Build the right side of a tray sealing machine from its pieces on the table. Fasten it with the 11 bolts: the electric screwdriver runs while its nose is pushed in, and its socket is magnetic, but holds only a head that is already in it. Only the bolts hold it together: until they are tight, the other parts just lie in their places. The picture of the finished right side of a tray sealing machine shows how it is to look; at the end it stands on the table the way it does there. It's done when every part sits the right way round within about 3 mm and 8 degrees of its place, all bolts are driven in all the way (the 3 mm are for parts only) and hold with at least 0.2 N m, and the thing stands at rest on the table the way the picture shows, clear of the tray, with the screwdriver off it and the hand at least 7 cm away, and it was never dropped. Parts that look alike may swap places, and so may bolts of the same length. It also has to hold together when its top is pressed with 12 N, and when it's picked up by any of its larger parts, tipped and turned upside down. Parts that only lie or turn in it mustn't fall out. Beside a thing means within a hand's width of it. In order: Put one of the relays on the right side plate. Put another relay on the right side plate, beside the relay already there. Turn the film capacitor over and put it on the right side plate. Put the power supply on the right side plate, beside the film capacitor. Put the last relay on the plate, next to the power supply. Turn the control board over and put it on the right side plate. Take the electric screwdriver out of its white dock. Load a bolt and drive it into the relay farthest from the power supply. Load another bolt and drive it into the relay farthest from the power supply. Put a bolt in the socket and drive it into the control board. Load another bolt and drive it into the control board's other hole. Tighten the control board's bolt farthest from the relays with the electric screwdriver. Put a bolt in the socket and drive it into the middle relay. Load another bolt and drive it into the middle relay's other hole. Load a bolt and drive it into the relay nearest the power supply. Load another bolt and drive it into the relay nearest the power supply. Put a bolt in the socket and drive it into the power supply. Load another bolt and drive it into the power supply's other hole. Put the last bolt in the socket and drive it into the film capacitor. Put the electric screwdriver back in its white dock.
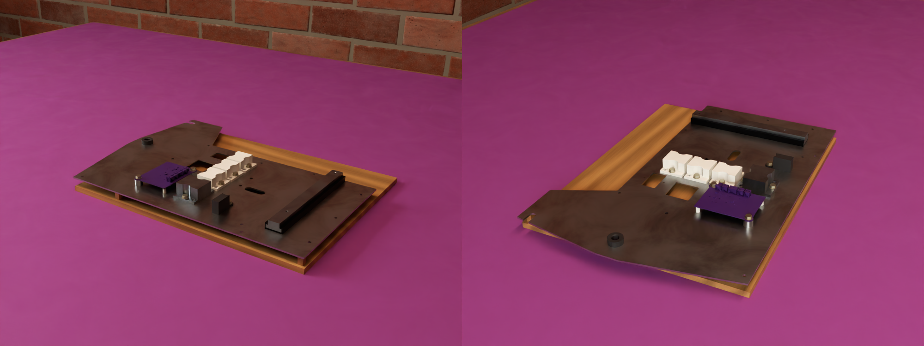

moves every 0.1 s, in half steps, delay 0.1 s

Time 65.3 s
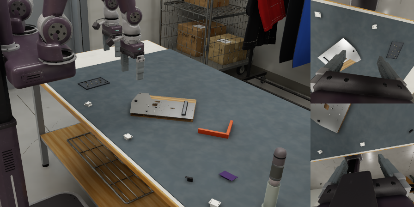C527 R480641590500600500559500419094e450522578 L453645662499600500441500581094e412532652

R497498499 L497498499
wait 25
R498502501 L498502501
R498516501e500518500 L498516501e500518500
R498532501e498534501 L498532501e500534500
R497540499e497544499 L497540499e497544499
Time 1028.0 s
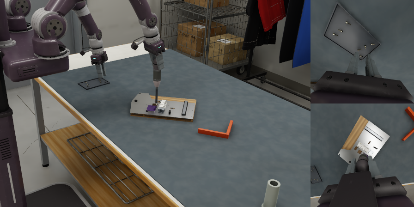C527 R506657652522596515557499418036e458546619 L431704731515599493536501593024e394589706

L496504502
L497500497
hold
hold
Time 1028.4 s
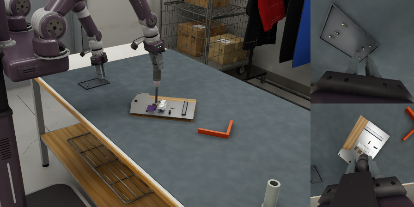C527 R506657652522596515557499418036e458546619 L430705732516599493536501593024e393592707

hold
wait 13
R498500496
R497504495
R498504496
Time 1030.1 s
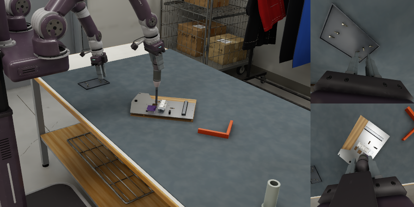C527 R506657652522596515557499418036e458546619 L430706732516599493536501593024e393592707

hold
R497500499
R497500497
hold
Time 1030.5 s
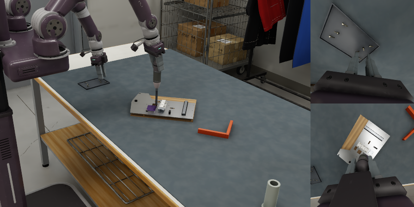C527 R506659652522596515557499418036e459547620 L430706732516599493536501593024e393592707

hold
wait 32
R499502498
R499506498
R497508499
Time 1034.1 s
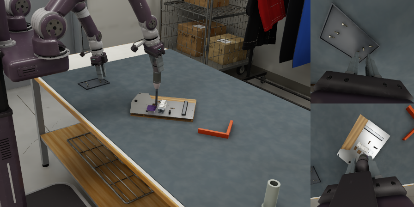C527 R506660652522596515557499418036e459548620 L430706732516599493536501593024e393592707

R497508499
R498508501
hold
R500504500500500500500
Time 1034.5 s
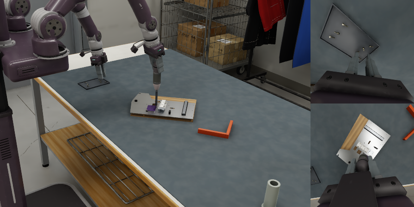C527 R506660652522597514557499418036e459549620 L430705732516599493536501593024e393592707

R502506499
hold
R498506496
hold
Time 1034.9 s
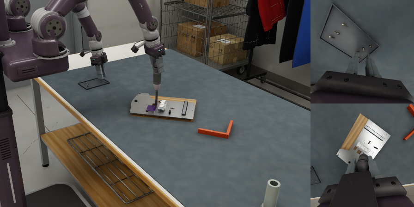C527 R506661652521597514557499418036e460549621 L430706732516599493536501593024e394592707

R498506496
R497506497
hold
R497506497
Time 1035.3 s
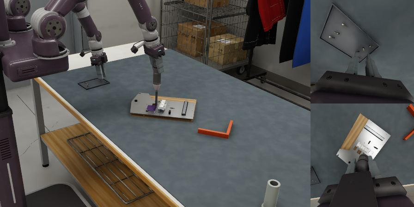C527 R506661652522597514557499418036e460549620 L430706732516599493536501593024e394592707

R497506497
hold
hold
R499508498
